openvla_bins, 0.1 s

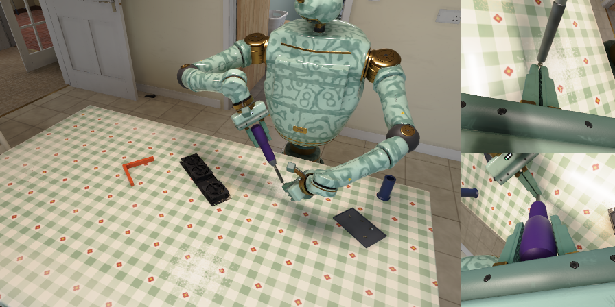R 105 -43 1051, 45 83 33, -87 49 -5, 37. L 198 117 1109, -37 15 92, 73 -57 39, 2. Base. Camera 821, 1 -81 -58

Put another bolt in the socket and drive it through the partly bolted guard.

128 128 128 128 128 128 63 128 127 127 128 128 128 0 128 128 128
